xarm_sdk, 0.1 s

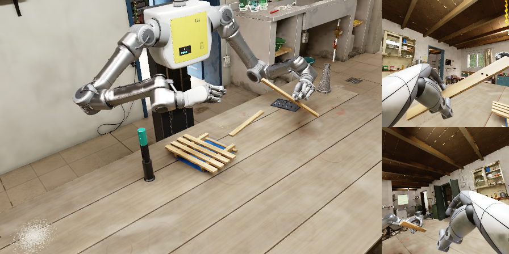R 539 -186 311, 7 89 -45, 80 22 55, 24, tips 15 22 122, 17 78 124, 7 47 80, -11 43 71. L 624 177 190, 7 -83 -55, -78 30 -55, 10, tips 17 -32 121, 18 -67 123, 7 -48 67, -11 -47 60. Base. Camera 1455 -976 876, -71 50 -50, 61 79 -7
right.set_servo_cartesian([539.1, -185.5, 310.8, 129.1, -44.4, 146.0])
right.set_gripper_position(199)
right.move_thumb(15.1, 22.4, 122.2)
right.move_index(17.0, 78.3, 123.8)
right.move_middle(6.9, 47.4, 80.1)
right.move_ring(-10.7, 43.2, 71.3)
left.set_servo_cartesian([623.8, 177.1, 189.9, -135.3, -38.8, -142.6])
left.set_gripper_position(79)
left.move_thumb(16.7, -31.7, 121.3)
left.move_index(18.4, -66.7, 123.4)
left.move_middle(7.1, -48.3, 67.4)
left.move_ring(-11.0, -47.1, 60.2)
base.move(0.0, 0.0, 0.0)

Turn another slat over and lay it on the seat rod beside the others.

right.set_servo_cartesian([539.5, -157.4, 301.5, 117.7, -47.6, 155.3])
right.set_gripper_position(200)
right.move_thumb(14.7, 21.9, 122.1)
right.move_middle(6.9, 47.4, 80.2)
right.move_ring(-10.7, 43.2, 71.4)
left.set_servo_cartesian([608.4, 133.9, 199.8, -124.9, -43.2, -150.0])
left.set_gripper_position(0)
left.move_thumb(17.4, -43.8, 118.0)
left.move_index(20.4, -55.3, 118.8)
left.move_middle(7.1, -48.3, 67.3)
left.move_ring(-11.0, -47.2, 60.2)
base.move(0.0, 0.3, 0.0)
